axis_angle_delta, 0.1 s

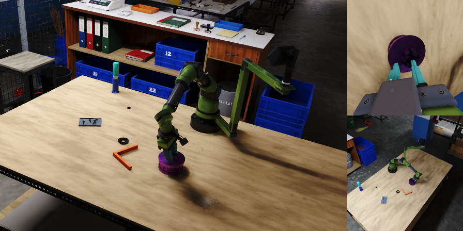R 336 337 90, -30 -14 -94, -71 -62 32, 32. Camera 853 1462 948, -36 -80 -47, -93 36 10

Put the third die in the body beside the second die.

position: 0.0 -0.1 0.5; rotation: 0.83 0.39 -0.40 2.5; gripper: 3.4
